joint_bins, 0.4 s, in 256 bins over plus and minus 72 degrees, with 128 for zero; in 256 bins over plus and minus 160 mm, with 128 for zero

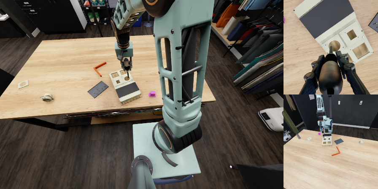R joints -20 23 2 104 -2 48 22, 495 186 943, 9 3 -100, -3 100 3, 31. Torso joints 309. Base. Camera -13 129 1428, 50 -5 -87, -9 -100 0

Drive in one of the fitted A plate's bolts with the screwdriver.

126 132 120 121 133 140 157 35 128 128 128 128
